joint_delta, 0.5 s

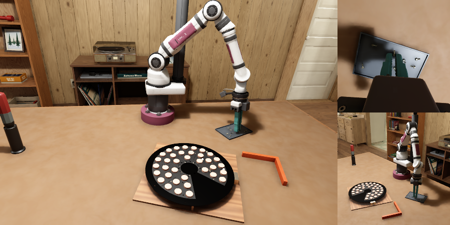R joints -65 39 114 -17 24 35, 182 346 26, 11 7 -99, 55 -83 0, 6. Camera 951 -117 520, -88 16 -46, 16 99 4

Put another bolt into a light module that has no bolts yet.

R558490435388754257494
